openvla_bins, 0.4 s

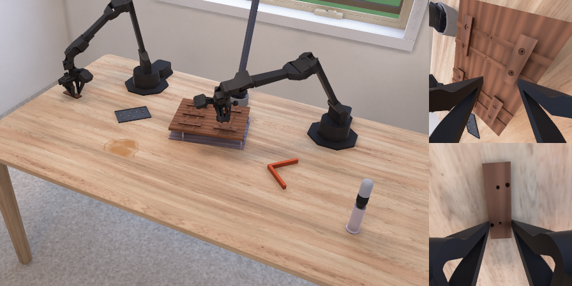R -655 -232 2087, -4 81 59, 54 -48 69, 30. L 24 -111 1782, -8 42 90, 11 90 -41, 48. Camera 1085, 4 -81 -59

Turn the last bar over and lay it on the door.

128 128 128 128 128 128 76 117 119 120 193 98 98 186
